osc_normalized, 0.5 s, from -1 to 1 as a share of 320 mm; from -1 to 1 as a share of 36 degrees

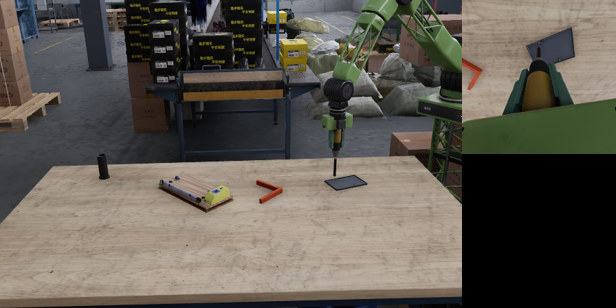R 893 1 155, 0 2 -100, -94 35 0, 34. Base. Camera 2242 1248 845, -52 -77 -37, -82 57 -3

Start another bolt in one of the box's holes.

[-0.039, -0.018, -0.019, 0.000, 0.000, 0.000, 0.54, 0.000, 0.000, 0.000]
